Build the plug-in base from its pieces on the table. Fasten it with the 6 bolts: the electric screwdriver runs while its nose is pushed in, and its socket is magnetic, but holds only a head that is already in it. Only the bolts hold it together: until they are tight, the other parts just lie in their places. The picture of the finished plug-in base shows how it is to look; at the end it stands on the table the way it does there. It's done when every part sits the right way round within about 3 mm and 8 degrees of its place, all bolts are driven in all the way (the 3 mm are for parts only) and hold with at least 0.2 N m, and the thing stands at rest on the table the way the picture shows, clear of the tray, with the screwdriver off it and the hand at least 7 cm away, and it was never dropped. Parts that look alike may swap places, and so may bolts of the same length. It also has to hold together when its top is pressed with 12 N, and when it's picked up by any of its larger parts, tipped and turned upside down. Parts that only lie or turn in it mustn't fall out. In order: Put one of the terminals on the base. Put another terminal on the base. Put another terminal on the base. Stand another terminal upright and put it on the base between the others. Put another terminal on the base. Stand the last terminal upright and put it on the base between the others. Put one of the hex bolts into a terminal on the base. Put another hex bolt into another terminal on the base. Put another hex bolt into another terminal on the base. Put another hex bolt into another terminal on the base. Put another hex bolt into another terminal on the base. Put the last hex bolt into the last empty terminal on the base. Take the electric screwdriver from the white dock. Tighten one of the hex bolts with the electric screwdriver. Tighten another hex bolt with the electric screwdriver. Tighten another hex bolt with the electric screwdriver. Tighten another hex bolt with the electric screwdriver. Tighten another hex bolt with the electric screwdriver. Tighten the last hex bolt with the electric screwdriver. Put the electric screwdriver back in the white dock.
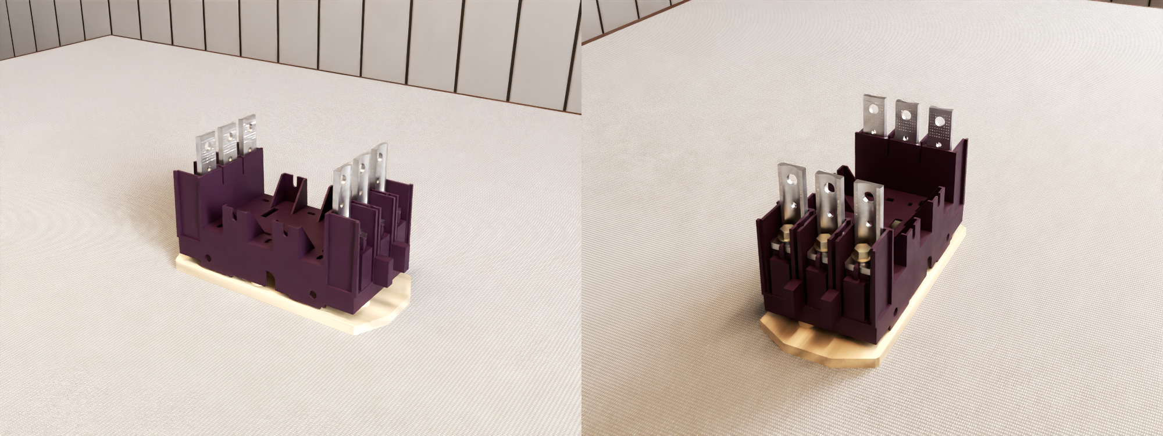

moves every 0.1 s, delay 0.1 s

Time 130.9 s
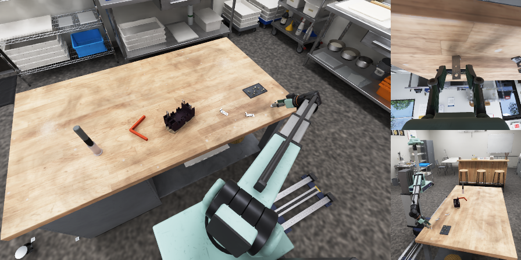C555 R630715457464575555416500446042e634666406

R498499500490520495500
R498499501490520495500
R499499501489520496500
R498499501489520497500
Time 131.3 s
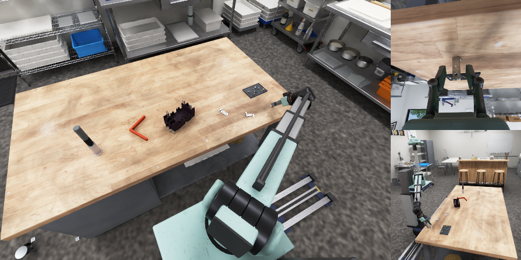C555 R629715456480582553407500464042e627662407

R498499501489520497500
R498499502488520498500
R498499502488520499500
R499499502488520500500
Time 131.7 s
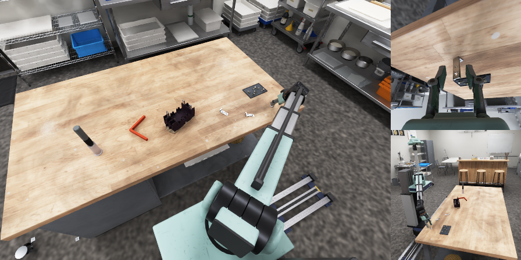C555 R629714457495589544401500488042e618658411

R499500502489520500500
R500500502489520501500
R499500502488520501500
R499499502488520502500
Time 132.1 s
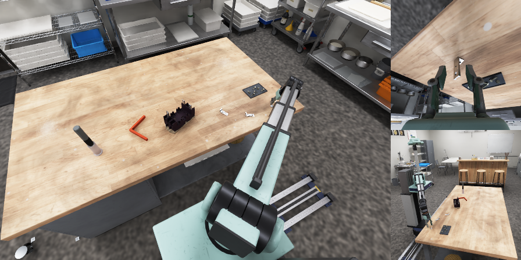C555 R628714458504595532401500512042e614656418

R500499501489520503500
R500499502489520504500
R500500502489520505500
R500500502489520505500
